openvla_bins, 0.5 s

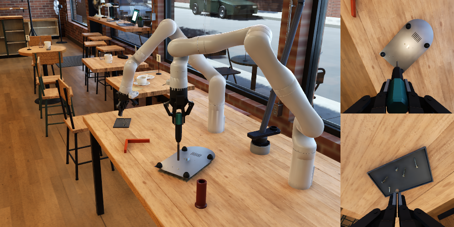R -309 -8 2162, -25 86 44, -41 32 -85, 1. L 36 24 1499, 1 94 35, 99 -5 12, 27. Camera 1576, 0 -94 -35

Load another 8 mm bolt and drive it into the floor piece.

128 127 128 128 128 128 0 128 126 127 128 128 128 52
